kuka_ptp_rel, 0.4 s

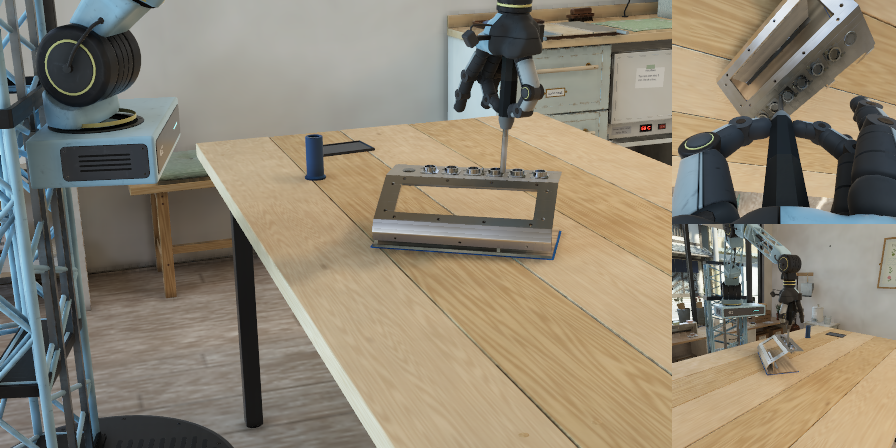R joints 17 37 26 90 -13 59 -103, 770 29 224, -5 6 -100, -42 90 8, 21, tips 0 -26 158, 30 95 177, 0 19 160, -30 95 176. Torso joints 464. Camera 409 -1680 579, 3 95 -31, 100 -4 -3

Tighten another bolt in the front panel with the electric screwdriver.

PTP_REL {A1 0.54, A2 -1.81, A3 0.13, A4 3.32, A5 -0.31, A6 -4.10, A7 0.32}
GRIP(6.5)
